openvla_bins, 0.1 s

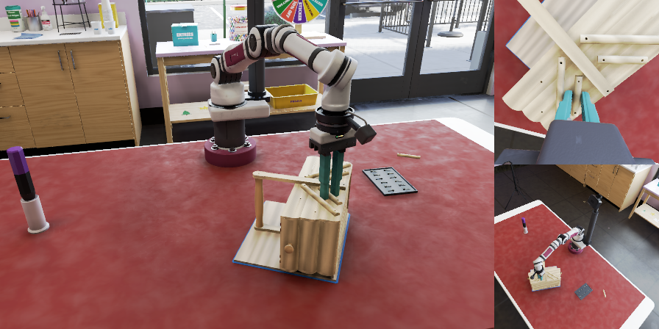R 166 54 809, 4 89 45, 91 -22 35, 14. Camera 570, -2 -89 -45

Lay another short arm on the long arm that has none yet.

130 120 126 126 122 125 45
